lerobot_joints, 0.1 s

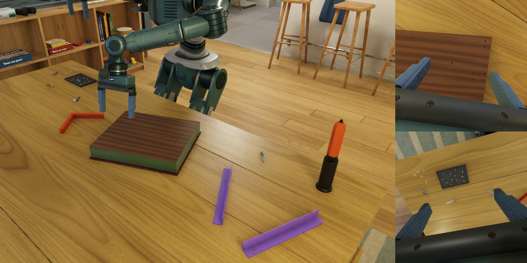R joints 62 83 -32 127 -74 115 -134, 299 -356 328, 0 0 -100, 0 100 0, 110. L joints 91 41 -102 83 -101 74 -119, 575 253 156, 22 10 -97, 28 -96 -4, 103. Torso joints 396. Base. Camera 1113 1070 661, -64 -56 -52, -66 75 0
{"right_j1.pos": 61.7, "right_j2.pos": 83.4, "right_j3.pos": -32.4, "right_j4.pos": 127.3, "right_j5.pos": -73.7, "right_j6.pos": 115.0, "right_j7.pos": -134.1, "right_grip.pos": 100, "left_j1.pos": 91.5, "left_j2.pos": 40.7, "left_j3.pos": -101.9, "left_j4.pos": 83.3, "left_j5.pos": -100.9, "left_j6.pos": 74.1, "left_j7.pos": -119.0, "left_grip.pos": 94, "t1.pos": 395.8, "forward.pos": 0.0, "left.pos": 0.0, "turn_left.pos": 0.0}

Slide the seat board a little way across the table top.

{"right_j1.pos": 61.7, "right_j2.pos": 83.4, "right_j3.pos": -32.5, "right_j4.pos": 127.3, "right_j5.pos": -73.7, "right_j6.pos": 115.0, "right_j7.pos": -134.1, "right_grip.pos": 100, "left_j1.pos": 89.7, "left_j2.pos": 42.8, "left_j3.pos": -103.8, "left_j4.pos": 79.3, "left_j5.pos": -103.8, "left_j6.pos": 68.3, "left_j7.pos": -120.0, "left_grip.pos": 94, "t1.pos": 396.2, "forward.pos": -0.1, "left.pos": 0.2, "turn_left.pos": 0.0}
